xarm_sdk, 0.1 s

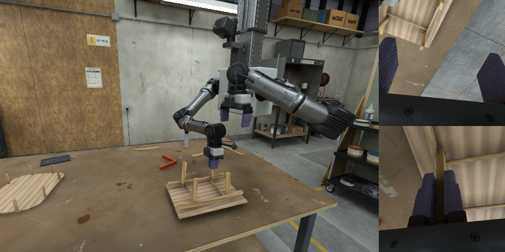R 387 162 119, -1 -1 -100, 26 97 -1, 9. L 415 292 370, -1 0 -100, 0 100 0, 94. Base. Camera 941 737 519, -56 -79 -25, -82 57 3
right.set_servo_cartesian([386.5, 161.8, 118.5, -179.5, -0.2, 164.9])
right.set_gripper_position(81)
left.set_servo_cartesian([414.5, 292.0, 370.4, 179.9, -0.4, -179.9])
left.set_gripper_position(850)
base.move(0.0, 0.0, 0.0)

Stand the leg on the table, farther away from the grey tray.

right.set_servo_cartesian([387.4, 162.0, 100.5, -179.8, 0.1, 165.1])
right.set_gripper_position(11)
left.set_servo_cartesian([414.9, 291.7, 370.4, 179.9, -0.3, -179.9])
base.move(-0.1, -0.3, 0.0)
